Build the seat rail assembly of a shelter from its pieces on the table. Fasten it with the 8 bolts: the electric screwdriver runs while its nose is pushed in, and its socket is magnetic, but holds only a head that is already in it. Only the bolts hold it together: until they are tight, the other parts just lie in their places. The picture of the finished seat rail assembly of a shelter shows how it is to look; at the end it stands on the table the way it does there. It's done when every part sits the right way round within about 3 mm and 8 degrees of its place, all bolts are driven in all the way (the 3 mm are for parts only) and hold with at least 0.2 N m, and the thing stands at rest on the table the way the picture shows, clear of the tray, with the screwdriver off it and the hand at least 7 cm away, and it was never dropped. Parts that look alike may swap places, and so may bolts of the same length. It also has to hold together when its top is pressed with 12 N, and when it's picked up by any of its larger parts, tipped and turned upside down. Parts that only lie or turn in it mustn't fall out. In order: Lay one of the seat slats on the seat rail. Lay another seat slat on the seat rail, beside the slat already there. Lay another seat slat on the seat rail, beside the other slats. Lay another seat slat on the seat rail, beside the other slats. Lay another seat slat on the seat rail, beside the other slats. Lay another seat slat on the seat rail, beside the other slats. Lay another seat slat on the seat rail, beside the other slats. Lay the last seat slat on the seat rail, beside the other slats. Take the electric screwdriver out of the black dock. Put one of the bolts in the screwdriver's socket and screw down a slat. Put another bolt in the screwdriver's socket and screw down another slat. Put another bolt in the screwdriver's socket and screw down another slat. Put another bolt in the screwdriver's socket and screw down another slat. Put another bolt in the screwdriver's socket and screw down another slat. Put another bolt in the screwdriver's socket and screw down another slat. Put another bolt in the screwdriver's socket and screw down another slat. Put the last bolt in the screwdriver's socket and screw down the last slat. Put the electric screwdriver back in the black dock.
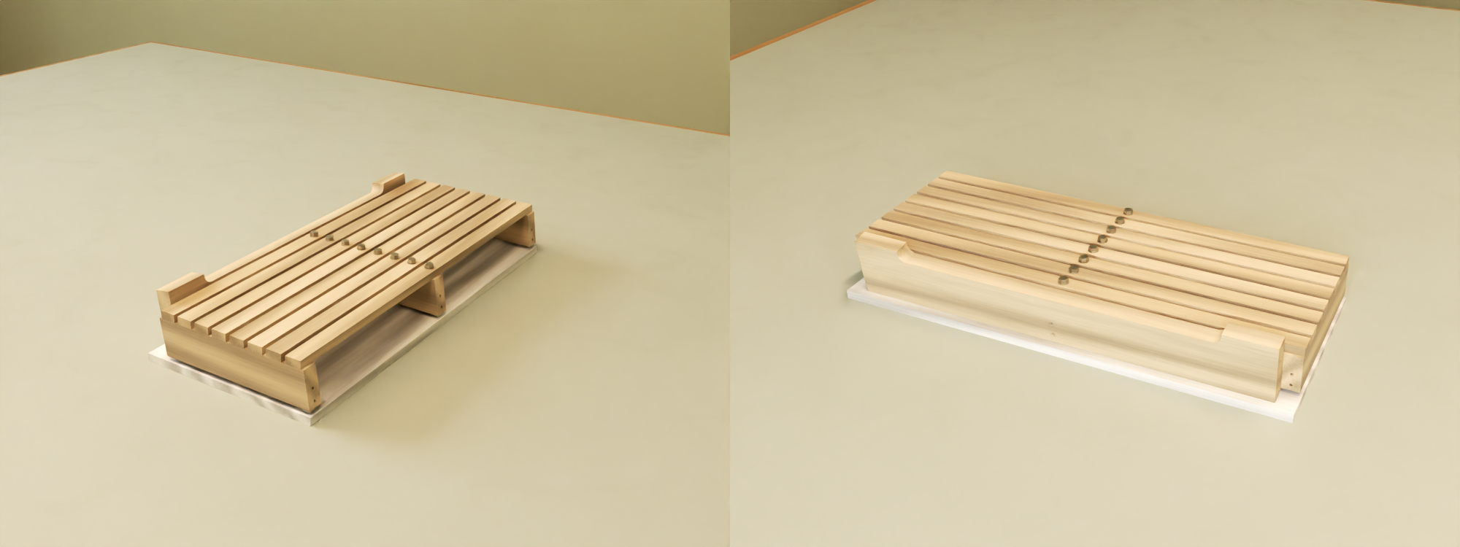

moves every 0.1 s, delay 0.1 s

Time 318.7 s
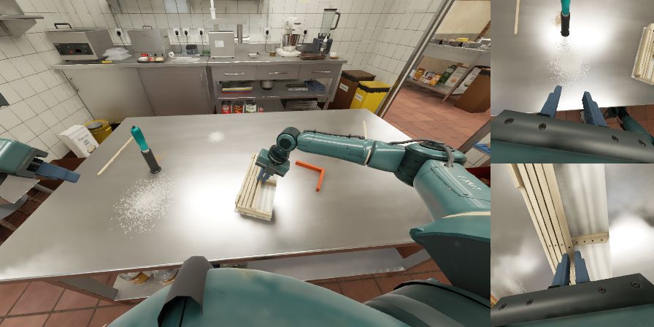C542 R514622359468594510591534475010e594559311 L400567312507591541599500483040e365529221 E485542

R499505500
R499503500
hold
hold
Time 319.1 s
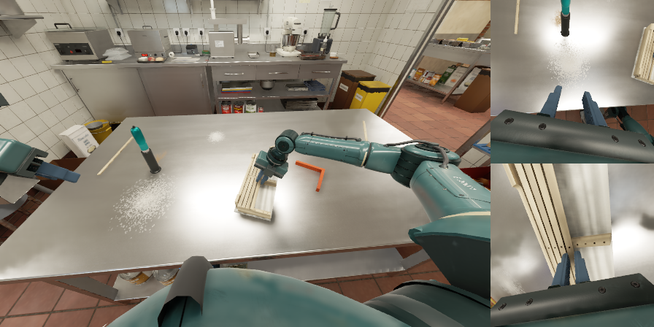C542 R514624359468594510591534475010e593560312 L400567312507591541599500483040e365529221 E485542

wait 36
R500500500500500500515
R500500500500500500509
hold
hold
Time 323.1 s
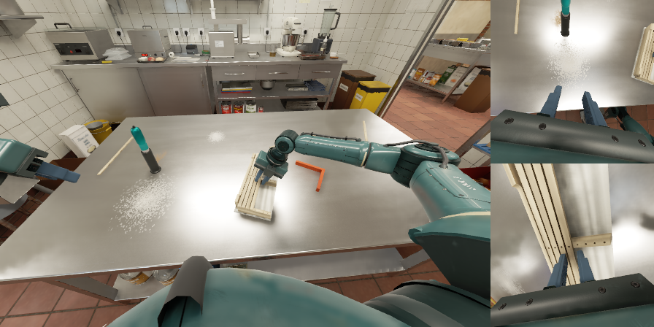C542 R514624359468594510591534475019e593560312 L400567312507591541599500483040e365529221 E485542

hold
R500498500
R501494500
R503489501
R504484503499500498540
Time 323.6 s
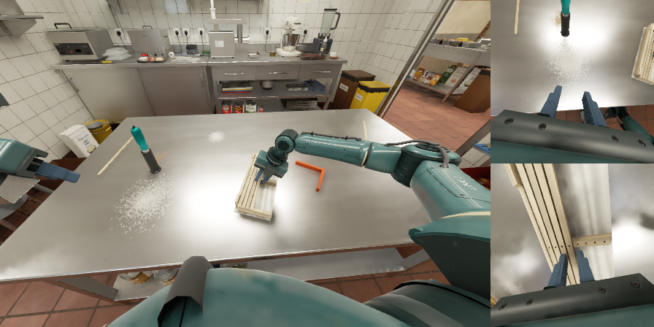C542 R514623359468594510591534475019e593559312 L400567312507591541599500483040e365529221 E485542

R504478509498500496540
R503472515497499494538e487483511
R501468520495499491500
R500466524494500489500
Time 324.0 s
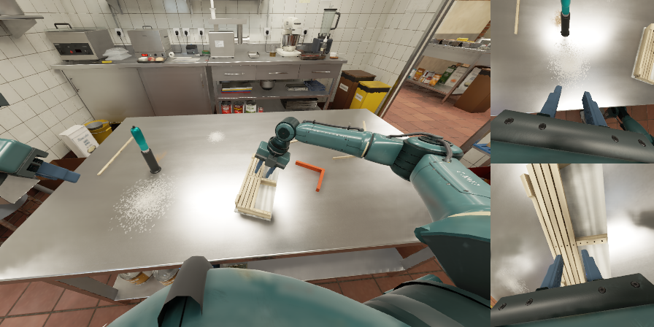C542 R515615362472596507592528474040e591555314 L400567312507591541599500483040e365529221 E485542

R499466527494500488500
R499465528495500488500
R498469524495499490500
R499475519496499491500
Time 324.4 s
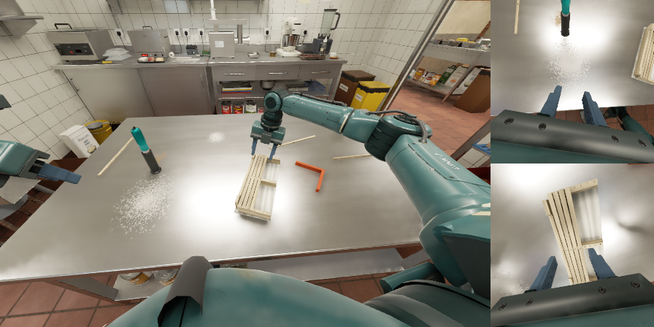C542 R515600373489599499596511473059e575547322 L400568312507591541599500483040e365529221 E485542

R500483514497500493500
R500489509
R500495504500500498500
hold
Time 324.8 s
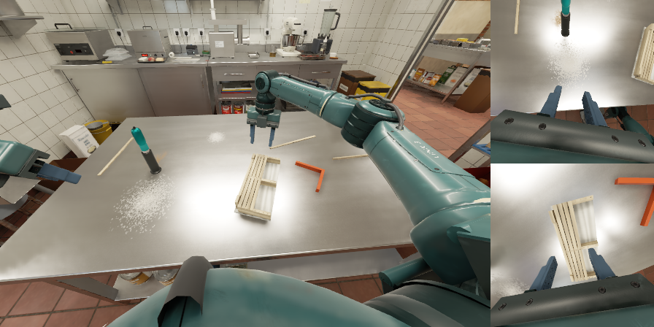C542 R515592379498600493596500473059e563542325 L400568312507591541599500483040e366529221 E485542

hold
hold
hold
hold
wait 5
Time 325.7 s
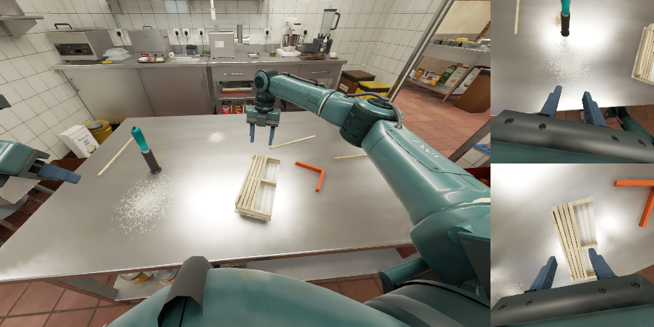C542 R515592380499600494596499473059e563542325 L400568312507591541599500483040e365529221 E485542

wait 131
B499496502
B498491505
B496484509
B494478512
B493473515
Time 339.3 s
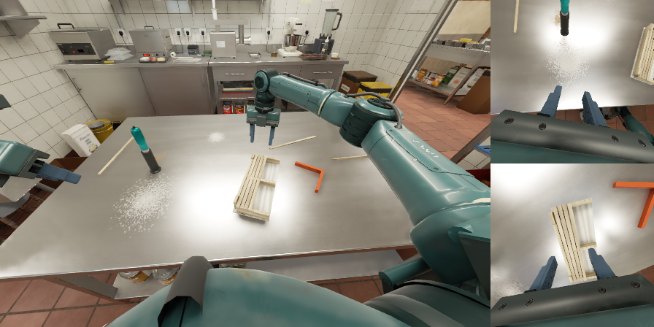C542 R515592380499600494596499473059e563542325 L400568312508591541599500483040e366529221 E485542

B492470517
B491467519
B491465520
B491463520
